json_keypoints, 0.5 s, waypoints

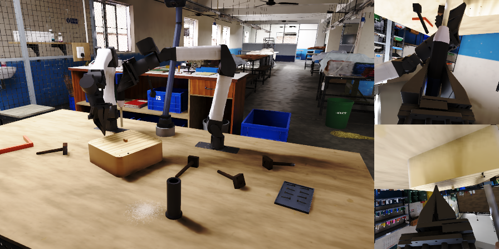R 338 -107 857, 37 64 -68, -87 49 -1, 0. L 254 -77 1030, 55 -73 -42, 80 61 -1, 33. Camera 1135 604 1220, -88 -37 -30, -39 92 2
{"right": {"points": [294.1, -183.4, 938.4, 346.9, -111.9, 857.1, 329.5, -102.1, 857.0]}, "left": {"points": [188.4, 10.5, 1080.3, 275.3, -60.3, 1029.9, 232.8, -92.8, 1030.5]}}

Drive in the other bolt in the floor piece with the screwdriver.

{"right": {"points": [294.0, -183.4, 938.3, 346.9, -111.9, 857.1, 329.5, -102.1, 857.0]}, "left": {"points": [188.9, 10.1, 1072.8, 272.3, -62.9, 1022.0, 237.9, -89.4, 1022.3]}}
